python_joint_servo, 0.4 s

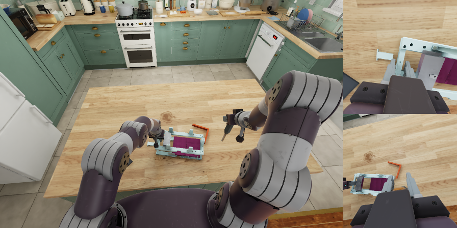R joints 31 13 28 115 -59 -22 32, 470 -350 351, 64 -1 -77, -1 -100 0, 35. L joints -18 59 52 32 -2 27 7, 538 37 78, 16 -4 -99, -21 -98 0, 26. Torso joints 841. Base. Camera 20 -7 953, 64 -6 -76, -9 -100 0
right.servo_j([0.541, 0.223, 0.493, 2.006, -1.021, -0.388, 0.563])
right.gripper.move(0.035)
left.servo_j([-0.315, 1.035, 0.907, 0.557, -0.032, 0.469, 0.128])
left.gripper.move(0.026)
torso.move(0.841)
base.move(0.000, 0.000, 0.000)

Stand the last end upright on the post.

right.servo_j([0.539, 0.222, 0.488, 2.008, -1.026, -0.385, 0.569])
right.gripper.move(0.026)
left.servo_j([-0.314, 1.039, 0.907, 0.556, -0.029, 0.467, 0.126])
left.gripper.move(0.032)
